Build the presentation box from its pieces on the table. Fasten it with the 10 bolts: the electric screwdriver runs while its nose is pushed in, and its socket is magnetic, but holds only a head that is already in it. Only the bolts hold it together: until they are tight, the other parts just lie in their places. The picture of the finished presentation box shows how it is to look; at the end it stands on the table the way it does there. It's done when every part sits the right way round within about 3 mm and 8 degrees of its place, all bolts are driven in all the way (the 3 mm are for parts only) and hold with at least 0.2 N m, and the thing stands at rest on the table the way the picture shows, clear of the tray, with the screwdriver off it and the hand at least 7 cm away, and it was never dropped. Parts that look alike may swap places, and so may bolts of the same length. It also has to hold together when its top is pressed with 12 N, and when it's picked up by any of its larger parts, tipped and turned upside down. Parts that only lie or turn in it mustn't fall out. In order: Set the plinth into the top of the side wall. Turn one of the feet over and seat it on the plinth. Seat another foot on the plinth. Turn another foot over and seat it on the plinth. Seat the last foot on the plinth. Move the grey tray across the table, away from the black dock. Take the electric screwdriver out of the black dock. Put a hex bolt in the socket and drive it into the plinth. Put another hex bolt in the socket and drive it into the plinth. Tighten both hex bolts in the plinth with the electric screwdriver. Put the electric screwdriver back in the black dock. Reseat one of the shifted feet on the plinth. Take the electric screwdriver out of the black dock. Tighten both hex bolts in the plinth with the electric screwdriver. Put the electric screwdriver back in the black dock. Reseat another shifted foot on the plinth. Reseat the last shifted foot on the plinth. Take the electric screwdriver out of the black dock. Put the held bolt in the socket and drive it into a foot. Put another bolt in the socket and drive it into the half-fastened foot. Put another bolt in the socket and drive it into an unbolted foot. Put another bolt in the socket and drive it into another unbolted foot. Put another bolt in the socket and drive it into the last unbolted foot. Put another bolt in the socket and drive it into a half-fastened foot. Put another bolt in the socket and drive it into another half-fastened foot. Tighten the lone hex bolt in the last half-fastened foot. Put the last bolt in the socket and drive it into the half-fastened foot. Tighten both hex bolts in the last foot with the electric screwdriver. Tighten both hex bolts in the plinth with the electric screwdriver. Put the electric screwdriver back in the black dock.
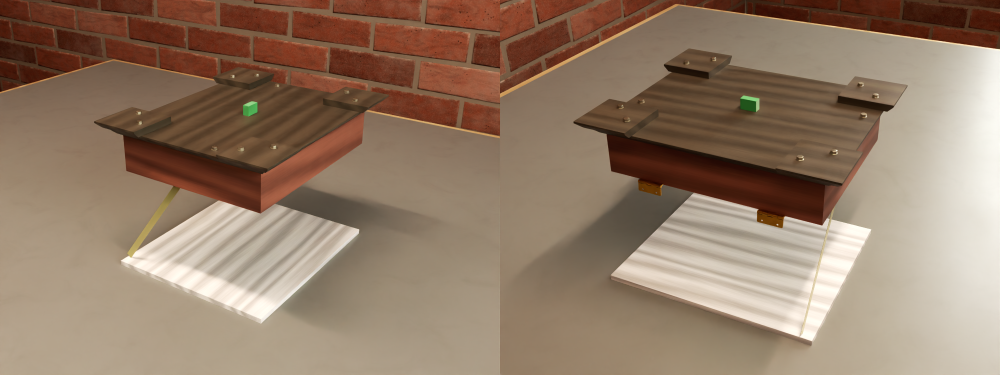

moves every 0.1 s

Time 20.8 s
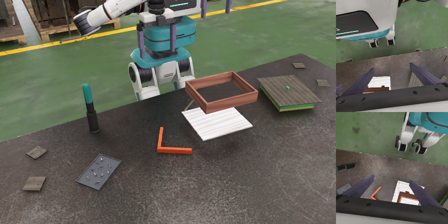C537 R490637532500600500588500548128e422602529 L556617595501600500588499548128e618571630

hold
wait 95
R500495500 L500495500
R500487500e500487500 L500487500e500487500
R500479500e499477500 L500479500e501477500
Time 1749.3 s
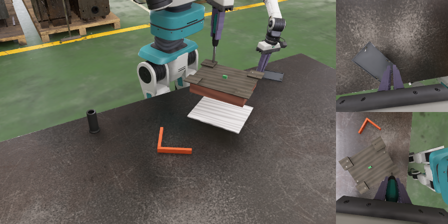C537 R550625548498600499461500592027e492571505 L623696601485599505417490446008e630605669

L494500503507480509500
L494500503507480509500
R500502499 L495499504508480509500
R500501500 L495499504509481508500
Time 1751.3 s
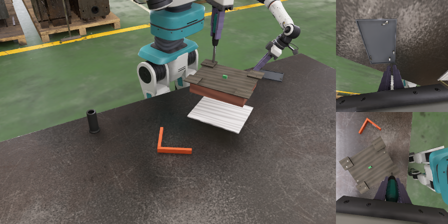C537 R550625548498600499461500592027e492570505 L618694604452587514471500404008e629609661

hold
hold
hold
R500503499
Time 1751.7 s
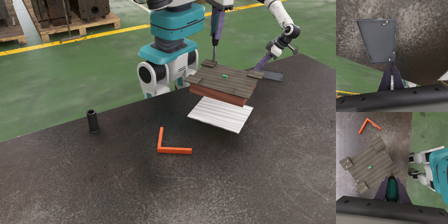C537 R550625548498600499461500592027e492570505 L618694604452587514471500404008e629609661

R500506499
R499506499
hold
hold
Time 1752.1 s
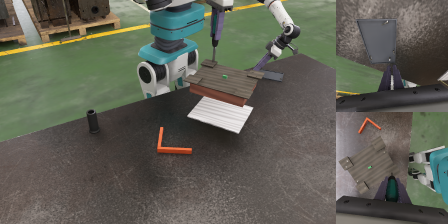C537 R550625548498600499461500592027e491571505 L618694604452587514471500404008e629609661

R500504500
hold
R500504499
hold
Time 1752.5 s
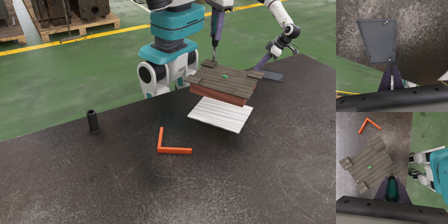C537 R550625548498600499461500592027e492571505 L618694604452587514471500404008e629609661

R500504500
hold
hold
hold
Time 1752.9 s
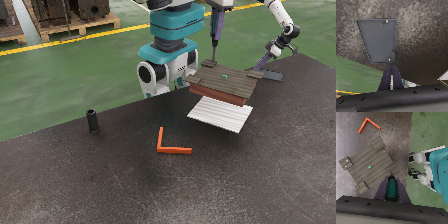C537 R550626548498600499461500592027e492571505 L618694604452587514471500404008e629609661

R500504499
hold
R500504499
R500505499
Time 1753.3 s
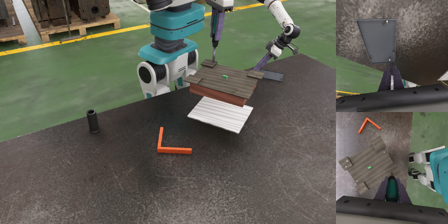C537 R550626548498600499461500592027e492571505 L618694604452587514471500404008e629609661

hold
hold
R501502499
R500500499
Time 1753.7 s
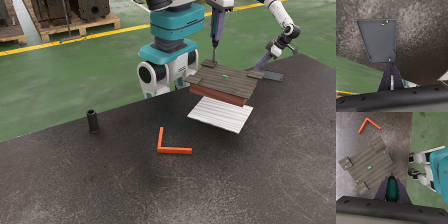C537 R550626548497600499461500592027e492571505 L618694604452587514471500404008e629609661

R500498500
R499499500
hold
R500500500500500500500
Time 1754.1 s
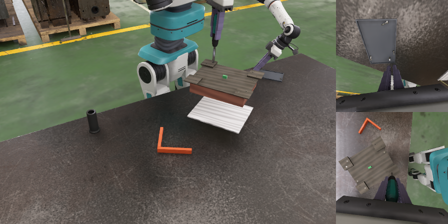C537 R550625548498600499461500592027e492571505 L618694604452587514471500404008e629610661

hold
hold
R500499500500505500500e499496501
R500500500500524500500
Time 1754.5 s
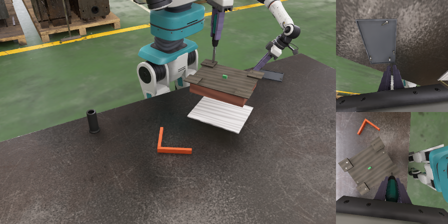C537 R550625548498600499469500595027e492570505 L618694604452587514471500404008e629610662

R500500501500544500500
R500500501500551500500e497491501
R500500501500552500500
R500500501500553500500
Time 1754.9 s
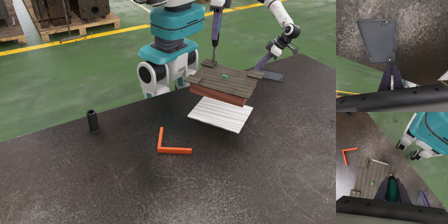C537 R551625548498600501544500590027e490567505 L618694604452587514471500404008e629609662

R500500501500553500500
R500500501500552500500e494491501
R500500501500552500500
R500500501500553500500
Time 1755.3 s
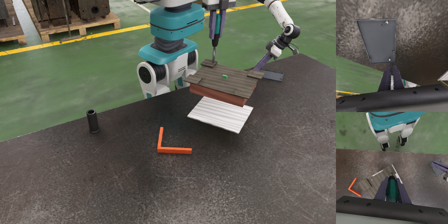C537 R551625548499600502595500530027e488564506 L618694604452587514471500404008e629610662

R501500501501553500500e495490502
R501500500501552500500
R501500500500552500500
R501500500500553500500
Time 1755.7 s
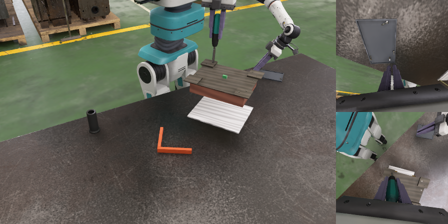C537 R551625548501600502588500452027e487560507 L618694604452587514471500404008e629610662

R501500499500553500500e497489503
R501499499500552500500
R501499499500552499500
R501499499500553499500e498487505
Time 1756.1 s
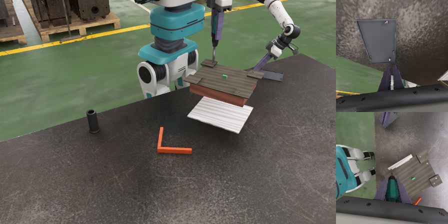C537 R551625548503600501526500404027e486555508 L618694604452587514471500404008e629609661

R501499499500553500500
R501499499499552500500
R501500499499547500500
R500500499499528499500e500492504
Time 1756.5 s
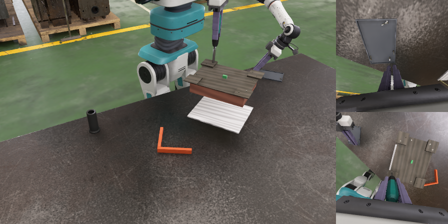C537 R551625548502600499456500410027e486550510 L618694604452587514471500404008e629609661

R500501499500509499500
R500502499
hold
R501502500
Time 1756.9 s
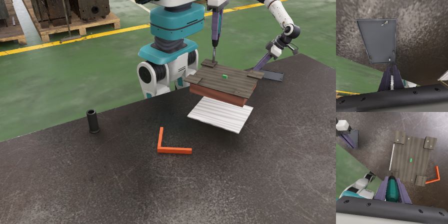C537 R551625548502600499453500412027e485550511 L618694604452587514471500404008e629609661

hold
hold
hold
hold
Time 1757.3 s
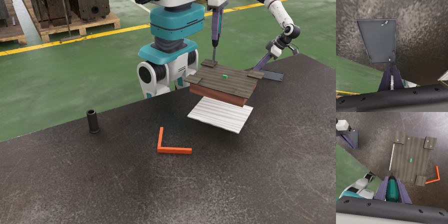C537 R551625548502600499453500412027e486550511 L618694604452587514471500404008e629609661

hold
hold
hold
R500502500
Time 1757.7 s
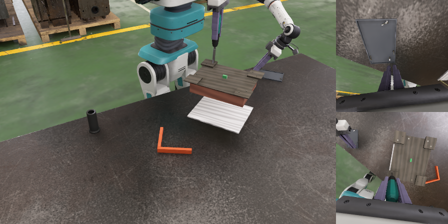C537 R551625548502600499453500412027e486550511 L618694604452587514471500404008e629609661

R500502500499510500500
R500502499500531500500
R500502499500545500500e500488507
R500502499499548500500
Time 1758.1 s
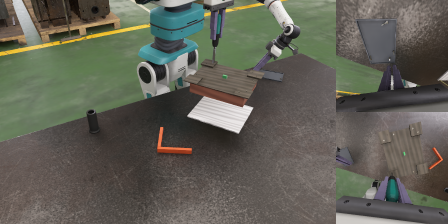C537 R551625548501600498417500445027e486547512 L618694604452587514471500404008e629610661

R500501500499545500500
R499501499499541499500
R499502499500536499500
R499502499500530500500
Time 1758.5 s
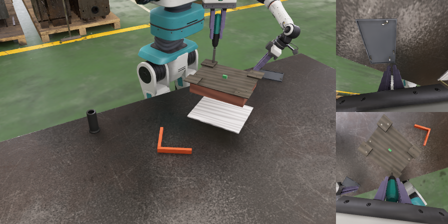C537 R550625548500600498400500501027e486543515 L618694604452587514471500404008e629610662

R500502499499522500500e502492505
R499502499499515500500
R499501499499509500500
R500500499
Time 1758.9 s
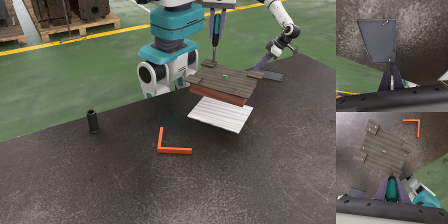C537 R550625548500600498402500521027e486540516 L618694604452587514471500404008e629609661

R500500499
hold
hold
hold
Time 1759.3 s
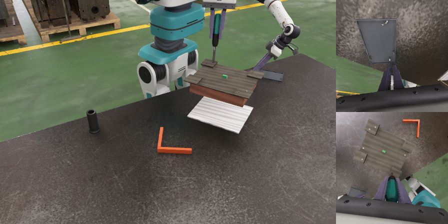C537 R550625548500600498402500521027e486540517 L618694604452587514471500404008e629609661

hold
R500501499
R500502499
hold
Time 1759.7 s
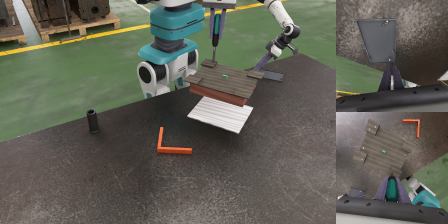C537 R550625548500600498402500521027e486540516 L618694604452587514471500404008e629609661

R500502499499507500500
R500502499499521500500
R499502499499527500500
R499502499499523500500
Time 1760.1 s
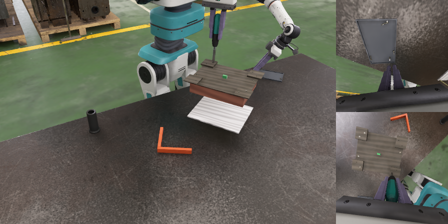C537 R550625548499600498412500548027e486539518 L618694604452587514471500404008e629609661

R500501499499515500500
R500500500
R500499500
hold
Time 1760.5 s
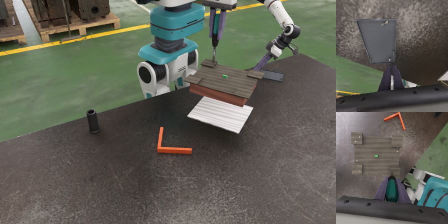C537 R550625548499600498417500555027e486538518 L618694604452587514471500404008e629610661

hold
hold
hold
hold
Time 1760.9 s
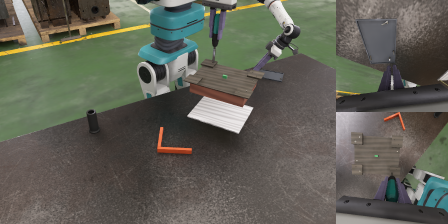C537 R550625548499600498417500555027e486538518 L618694604452587514471500404008e629609661

hold
hold
hold
hold
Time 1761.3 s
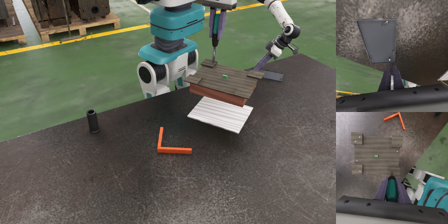C537 R550625548499600498417500555027e486538518 L618694604452587514471500404008e629609661

hold
R500500499
R500501499
R500502499
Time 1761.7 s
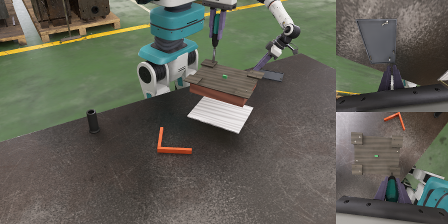C537 R550625548499600498417500555027e486538518 L618694604452587514471500404008e629609661

hold
hold
hold
hold
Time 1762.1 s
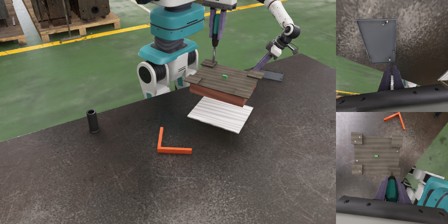C537 R550625548499600498417500555027e486538518 L618694604452587514471500404008e629609661

hold
hold
hold
hold
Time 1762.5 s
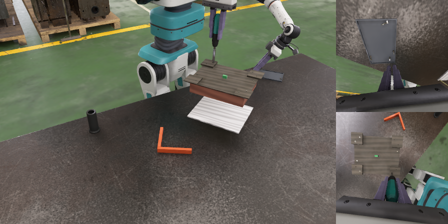C537 R550625548499600498417500555027e486538518 L618694604452587514471500404008e629609661

hold
hold
R500502500500492500500
R501502500500473500500e502505497
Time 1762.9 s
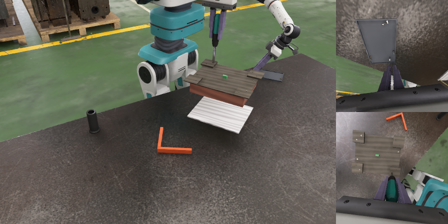C537 R550625548499600498411500547027e486538518 L618694604452587514471500404008e629609661

R501502500499456500500
R501502500499450500500
R501502499500449500500
R501502499500448500500
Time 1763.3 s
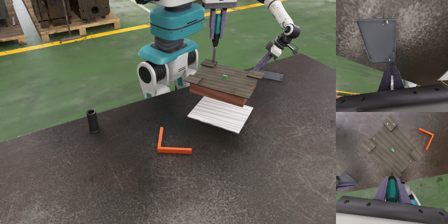C537 R551625548500600497403500474027e486543515 L618694604452587514471500404008e629609661

R501502500500448500500e499512492
R501502500500449500500
R501502500500449499500
R500502500500449499500
